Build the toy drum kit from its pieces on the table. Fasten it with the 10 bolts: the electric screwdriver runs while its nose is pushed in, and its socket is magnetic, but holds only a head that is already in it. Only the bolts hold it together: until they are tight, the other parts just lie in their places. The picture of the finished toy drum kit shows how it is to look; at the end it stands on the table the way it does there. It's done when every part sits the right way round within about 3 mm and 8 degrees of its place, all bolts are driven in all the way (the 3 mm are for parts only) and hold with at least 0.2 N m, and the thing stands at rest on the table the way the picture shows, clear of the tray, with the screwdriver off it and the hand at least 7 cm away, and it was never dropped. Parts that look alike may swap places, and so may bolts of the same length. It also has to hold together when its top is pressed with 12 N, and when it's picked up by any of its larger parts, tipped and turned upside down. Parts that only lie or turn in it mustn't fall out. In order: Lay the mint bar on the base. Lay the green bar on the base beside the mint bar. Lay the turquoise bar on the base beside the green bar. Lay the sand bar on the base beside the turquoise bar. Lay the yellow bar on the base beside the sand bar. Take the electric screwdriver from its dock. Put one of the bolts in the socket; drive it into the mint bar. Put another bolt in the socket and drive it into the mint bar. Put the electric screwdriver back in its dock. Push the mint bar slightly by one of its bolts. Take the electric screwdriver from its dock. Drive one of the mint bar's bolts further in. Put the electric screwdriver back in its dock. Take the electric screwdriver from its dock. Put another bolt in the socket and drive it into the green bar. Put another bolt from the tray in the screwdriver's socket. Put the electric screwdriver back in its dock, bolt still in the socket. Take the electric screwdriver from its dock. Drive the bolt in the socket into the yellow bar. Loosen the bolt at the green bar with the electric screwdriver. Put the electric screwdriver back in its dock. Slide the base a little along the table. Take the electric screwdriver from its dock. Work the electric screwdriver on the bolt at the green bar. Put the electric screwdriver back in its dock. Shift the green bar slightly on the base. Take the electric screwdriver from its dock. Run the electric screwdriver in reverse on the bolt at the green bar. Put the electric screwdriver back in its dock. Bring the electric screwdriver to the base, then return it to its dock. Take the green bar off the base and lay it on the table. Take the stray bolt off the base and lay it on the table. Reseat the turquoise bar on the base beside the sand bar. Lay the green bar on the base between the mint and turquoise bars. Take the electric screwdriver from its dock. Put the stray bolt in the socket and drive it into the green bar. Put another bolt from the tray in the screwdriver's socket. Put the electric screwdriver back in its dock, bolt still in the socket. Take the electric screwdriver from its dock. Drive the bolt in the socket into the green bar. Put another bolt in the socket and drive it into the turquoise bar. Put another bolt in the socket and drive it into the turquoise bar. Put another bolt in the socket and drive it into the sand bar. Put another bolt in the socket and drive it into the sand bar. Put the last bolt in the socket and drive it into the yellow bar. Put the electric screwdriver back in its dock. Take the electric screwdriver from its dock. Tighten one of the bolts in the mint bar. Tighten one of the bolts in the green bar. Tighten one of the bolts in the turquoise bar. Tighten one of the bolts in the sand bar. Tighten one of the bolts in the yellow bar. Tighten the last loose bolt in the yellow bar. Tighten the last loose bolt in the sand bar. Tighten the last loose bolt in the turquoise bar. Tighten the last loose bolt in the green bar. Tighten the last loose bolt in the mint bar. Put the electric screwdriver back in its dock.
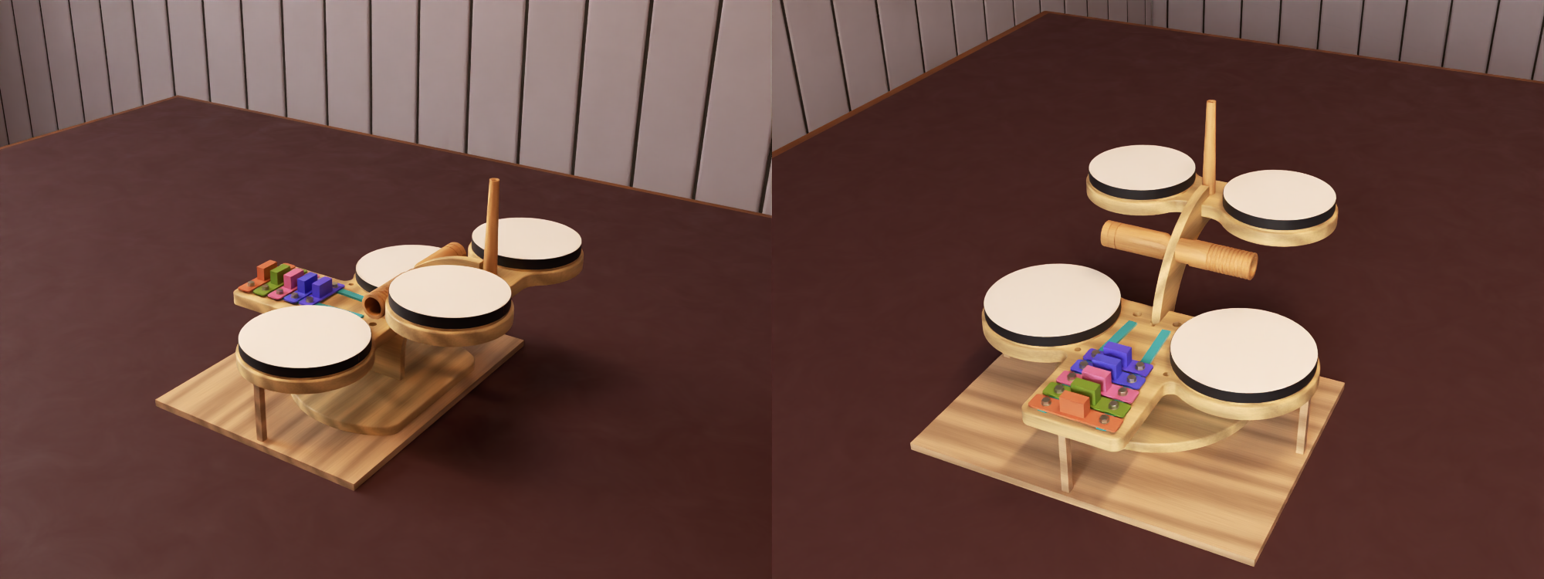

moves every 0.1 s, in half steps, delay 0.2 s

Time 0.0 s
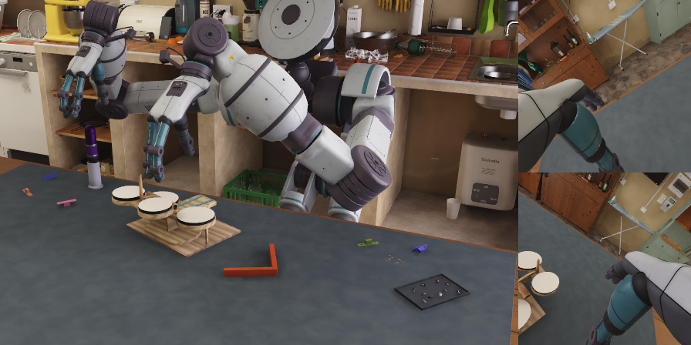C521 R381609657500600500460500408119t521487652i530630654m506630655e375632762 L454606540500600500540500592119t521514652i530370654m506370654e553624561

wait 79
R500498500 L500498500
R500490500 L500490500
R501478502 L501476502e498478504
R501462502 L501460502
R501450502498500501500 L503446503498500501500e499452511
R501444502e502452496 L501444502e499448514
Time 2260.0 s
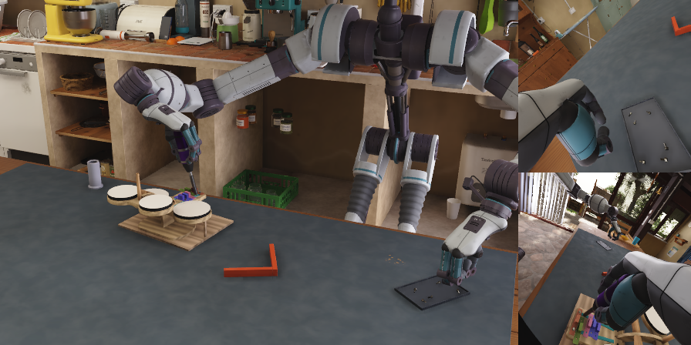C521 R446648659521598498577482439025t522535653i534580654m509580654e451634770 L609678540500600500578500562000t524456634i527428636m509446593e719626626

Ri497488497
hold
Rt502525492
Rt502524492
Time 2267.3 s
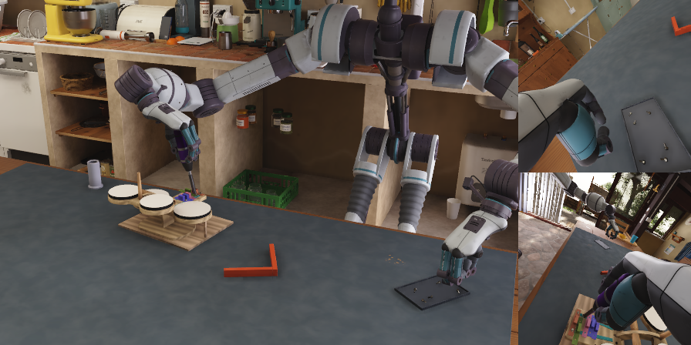C521 R446647659521598498575483436025t522534653i533580655m509580653e451634771 L609678541500600500578500562000t524456634i527428636m509446593e719626626

R500488500508538502500
R500486500513550502500e495472557
R500484500512558500500
R498484501512560500500t502525492
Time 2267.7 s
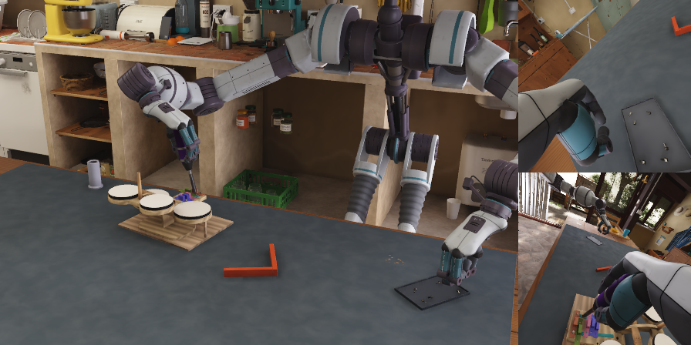C521 R446646659520598499561487422025t522534653i534580654m509580653e450631778 L609678540500600500578500562000t524456634i527428636m509446593e719626626

R498488501512560500500
R500490500513560502500
R502492499513562502500m499488495
R502494499510560501500
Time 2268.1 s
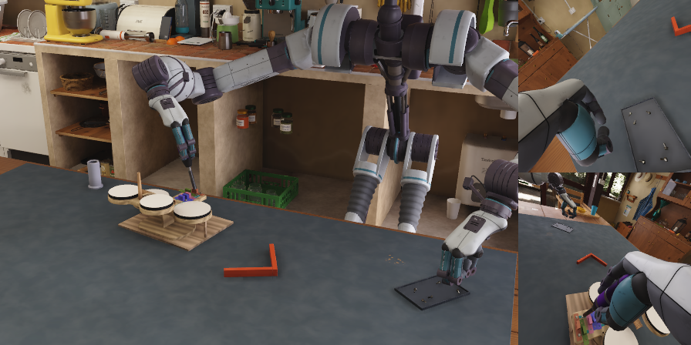C521 R446643659520598500517497402025t522535653i534580654m509580653e449623789 L609678541500600500578500562000t524456634i527428636m509446593e719626626

R502496499510558501500
R501496502510556501500
R502496499511556503500
R502498499513558502500
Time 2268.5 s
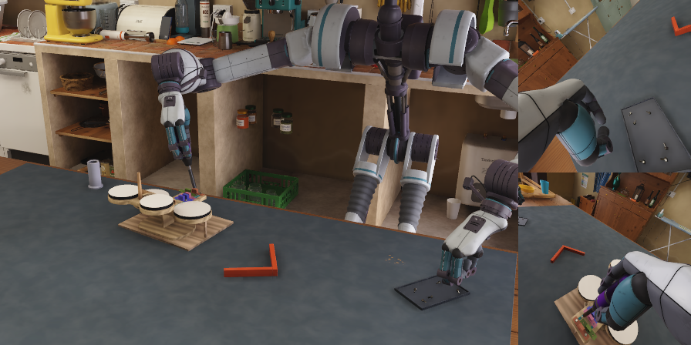C521 R446643659520598500480504402025t522535653i534580654m508580653e448616794 L609678541500600500578500563000t524456634i527428636m509446593e719626626

R502498499513560502500
R502498499513560502500i498488496
R500496500514560500500
R502498499514558500500
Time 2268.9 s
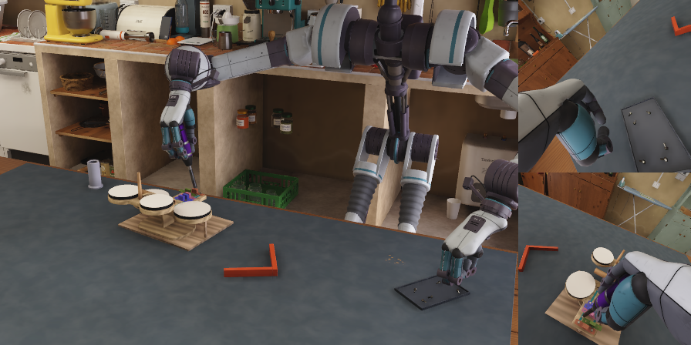C521 R446643658520598500437513423025t522535653i534580654m508580653e447617790 L609678541500600500578500563000t524456634i527428636m509446593e719626626

R499498498514558503500t501525492
R502498499514552503500t501526492
R502496499513540502500
R502498499509526499500t502526492e496504463
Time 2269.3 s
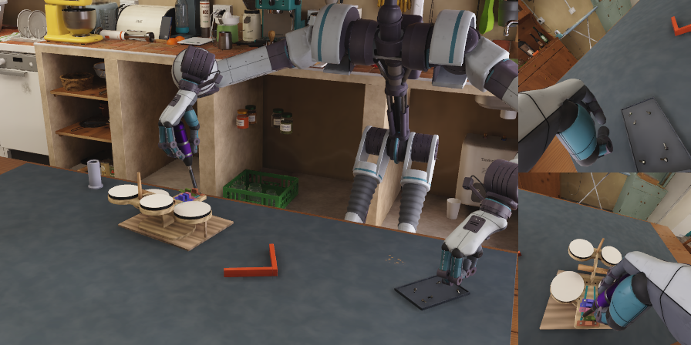C521 R446643658520598500414518453025t522535653i534580654m508580653e447623779 L609678541500600500578500563000t524456634i527428636m509446593e719626626

R500498500506512501500
hold
Rt502525492
hold
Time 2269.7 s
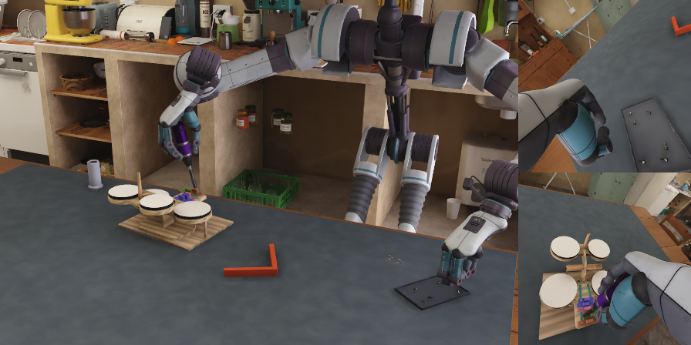C521 R446643658520598502407520468025t522535653i534580654m508580653e446623774 L609678540500600500578500562000t524456634i527428636m509446593e719626626

hold
hold
hold
hold
hold
Ri498487496
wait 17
R500502500
R502508499
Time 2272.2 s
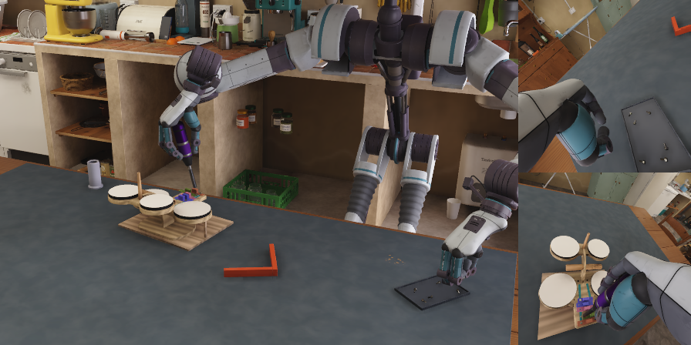C521 R446643658520598502407520468025t522535653i534580654m508580653e446623774 L609678541500600500578500562000t524456634i527428636m509446593e719626626

R503514498
R503516498
R502512499
R503508501
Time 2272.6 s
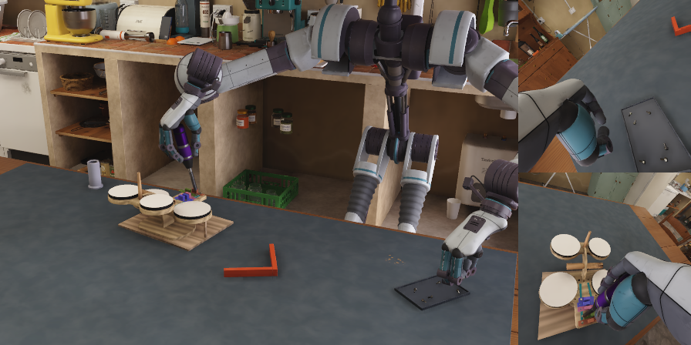C521 R447646658520598502407520468025t522535653i534580654m508580653e447624774 L609678541500600500578500562000t524456634i527428636m509446593e719626626

R501504502
hold
hold
Rm500488495
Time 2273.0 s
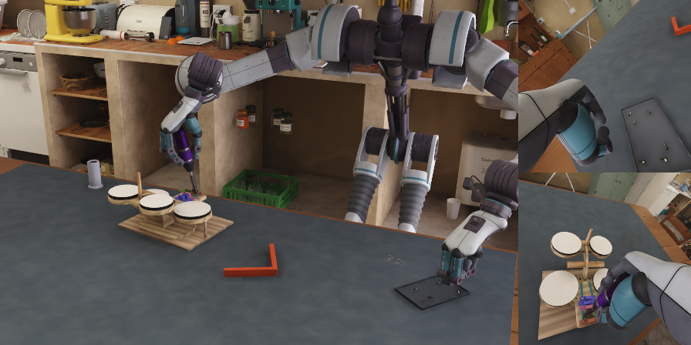C521 R447647658520598502407520468025t522535653i534580654m509580653e447625775 L609678541500600500578500562000t524456634i527428636m509446593e719626626

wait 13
R502498499
hold
R502500499
hold
R500502500
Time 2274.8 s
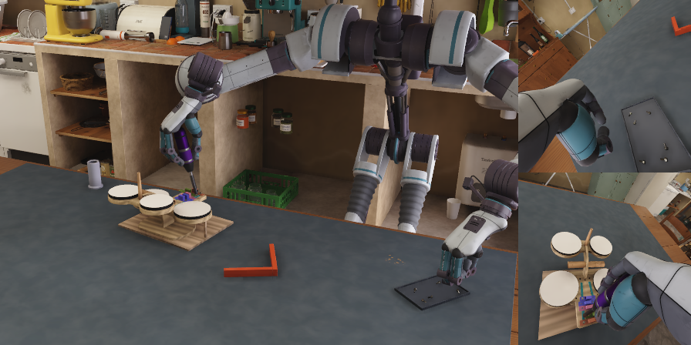C521 R447647658520598502407520468025t522535653i534580654m509580653e447625774 L609678541500600500578500562000t524456634i527428636m509446593e719626626

hold
R501500502
R503500501
R503500501497494499500
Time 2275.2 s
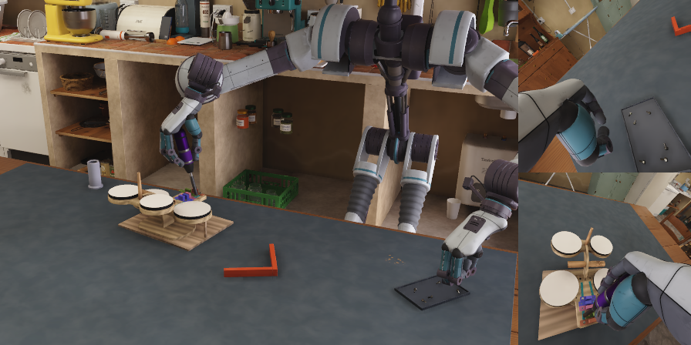C521 R447648658520598502407520468025t522535653i534580654m509580653e447625775 L609678541500600500578500562000t524456634i527428636m509446593e719626626

R500500500496482500500
R501500502494472499500
R501500502493470500500
R503500501493470500500
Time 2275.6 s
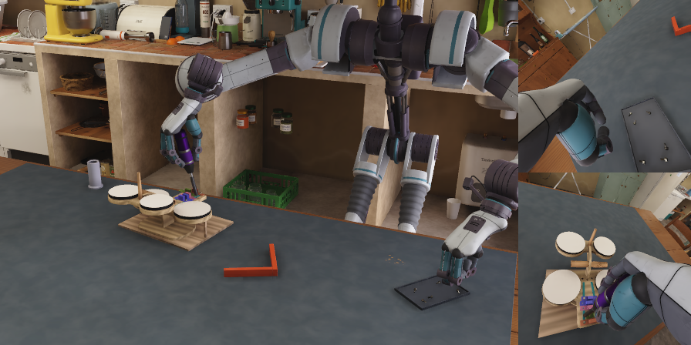C521 R447648658520598502412519457025t522535653i534580654m509580653e447624778 L609678541500600500578500562000t524456634i527428636m509446593e719626626

R501500502493470500500
R501500502492468498500
R499500503492470498500
R499500503493470500500
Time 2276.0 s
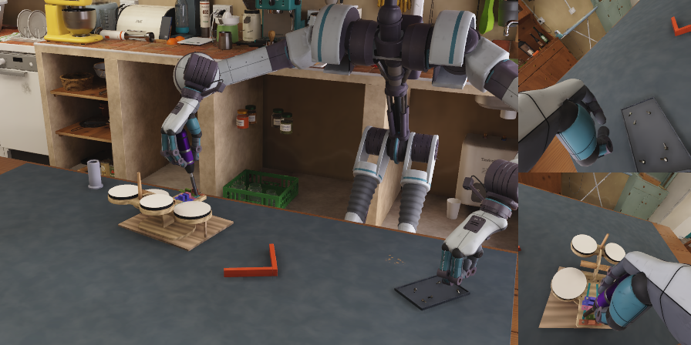C521 R448648658519598502423516438025t523535653i534580654m509580653e447619786 L609678541500600500578500562000t524456634i527428636m509446593e719626626

R498500501493470500500
R500500500493470500500
R500500500492470498500
R500500500492468498500
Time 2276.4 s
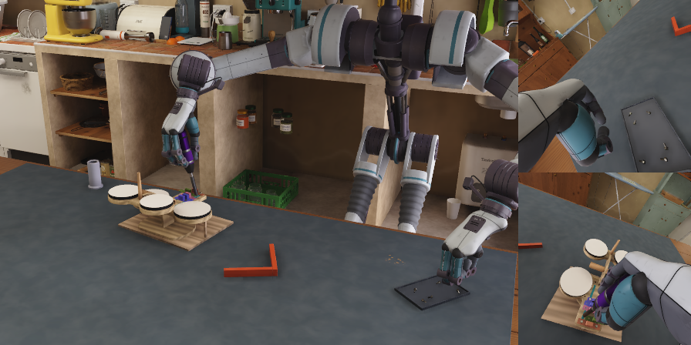C521 R447648658519598501439513422025t523535653i534580654m509580653e447616791 L609678541500600500578500562000t524456634i527428636m509446593e719626626

R501500502493468500500
R501500502493470500500
R501500502493470500500
R501500502494470499500
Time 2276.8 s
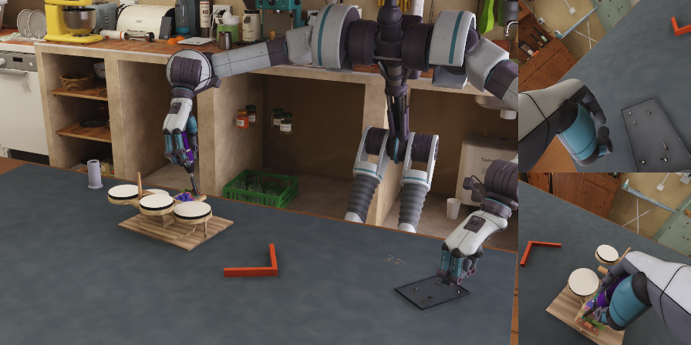C521 R448648658519598500458508409025t523535653i534580654m509580653e447612795 L609678541500600500578500562000t524456634i527428636m509446593e719626626

R499500503494470499500
R498500501492470498500
R498500501492470498500t501526492
R500500500493470500500
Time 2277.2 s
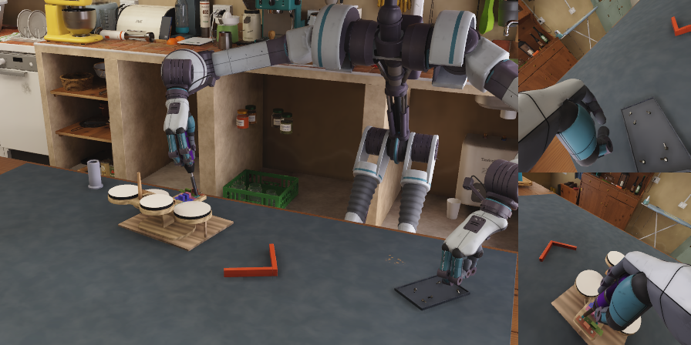C521 R447648659519598500482503402025t523535653i534580654m509580653e447612797 L609678541500600500578500562000t524456634i527428636m509446593e719626626

R500500500494470499500
R500500500494470499500
R500500500493468500500
R501500502493468500500
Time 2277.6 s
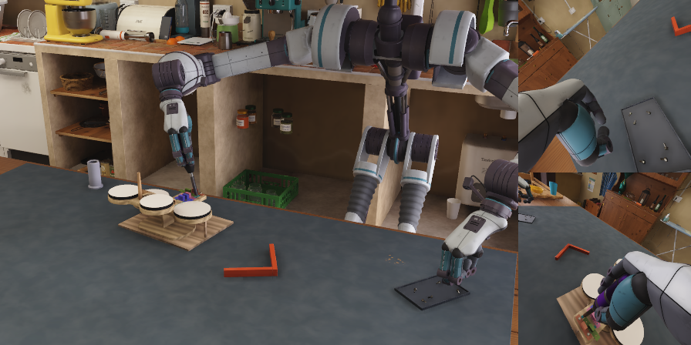C521 R447648659520598499501499400025t523535653i534580654m509580653e448615795 L609678541500600500578500563000t524456634i527428636m509446593e719626626

R501500502494470499500
R498500501494470499500
R500500500493470500500
R500500500496476500500t500526492
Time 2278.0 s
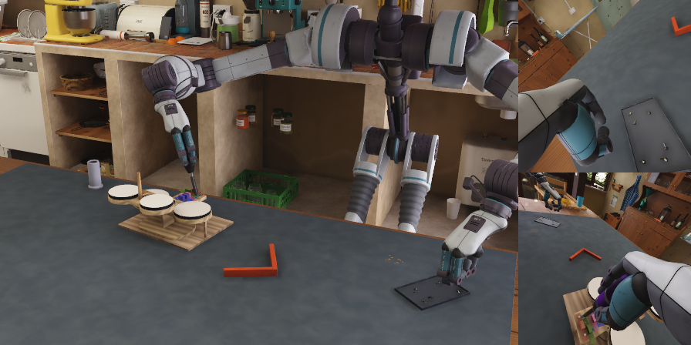C521 R447648659520598499526493404025t523535653i534580654m509580653e448620792 L609678541500600500578500563000t524456634i527428636m509446593e719626626

hold
hold
R500500500500500500500
hold
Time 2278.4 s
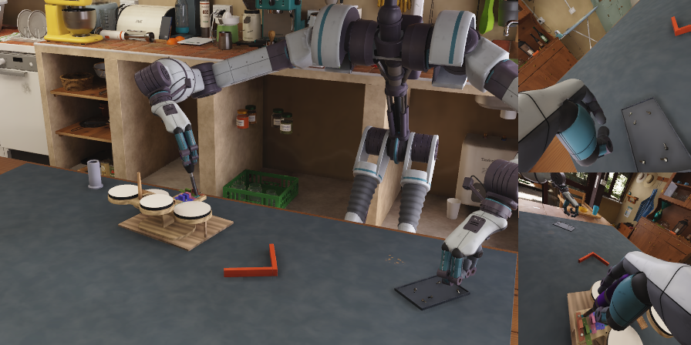C521 R447648659520598499534492406025t522535653i534580654m509580653e449622789 L609678541500600500578500562000t524456634i527428636m509446593e719626626

hold
Rm500488496
Re520558478
hold
hold
